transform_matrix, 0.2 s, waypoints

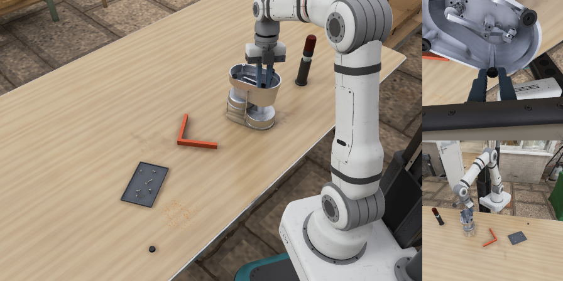R 105 -451 957, 4 25 -97, -99 17 0, 17. Base. Camera 508 372 1679, -19 -65 -74, -96 27 1
matrix: -0.164 -0.986 0.041 0.105 -0.954 0.169 0.249 -0.451 -0.252 0.002 -0.968 0.957; gripper: 0.017
base: 0.000 0.000 0.000

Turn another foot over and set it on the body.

gripper: 0.032
